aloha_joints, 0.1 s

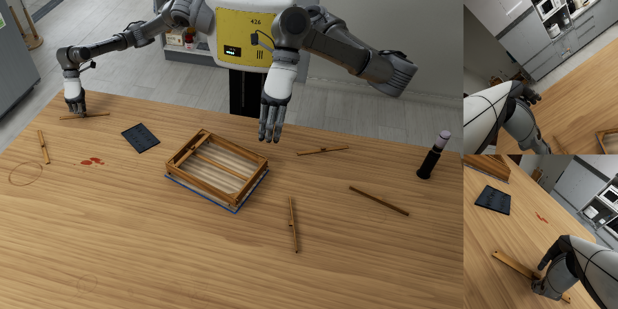R joints -29 48 38 110 80 -74 -37, 319 -652 784, 0 0 -100, 94 35 0, 12, tips 15 31 134, 17 71 136, 7 47 80, -11 43 71. L joints 79 59 -42 121 71 -103 71, 618 181 1180, 0 0 -100, -100 0 0, 104, tips 9 10 133, 25 -112 135, 7 -113 135, -11 -113 131. Torso joints 672. Base. Camera 1333 275 1816, -66 -18 -73, -26 97 -1
[1.382, 1.035, -0.732, 2.112, 1.238, -1.795, 1.237, 1.00, 0.009, 0.010, 0.133, 0.025, -0.112, 0.135, 0.007, -0.113, 0.135, -0.011, -0.113, 0.131, -0.503, 0.840, 0.668, 1.915, 1.393, -1.296, -0.641, 0.11, 0.015, 0.031, 0.134, 0.017, 0.071, 0.136, 0.007, 0.047, 0.080, -0.011, 0.043, 0.071, 0.672, 0.000, 0.000, 0.000]

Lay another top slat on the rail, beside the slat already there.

[1.382, 1.035, -0.732, 2.113, 1.238, -1.795, 1.237, 1.00, 0.009, 0.010, 0.133, 0.025, -0.112, 0.135, 0.007, -0.113, 0.135, -0.011, -0.113, 0.131, -0.503, 0.834, 0.663, 1.911, 1.388, -1.290, -0.647, 0.11, 0.016, 0.031, 0.134, 0.016, 0.071, 0.135, 0.007, 0.047, 0.080, -0.011, 0.043, 0.071, 0.672, 0.000, 0.000, 0.000]
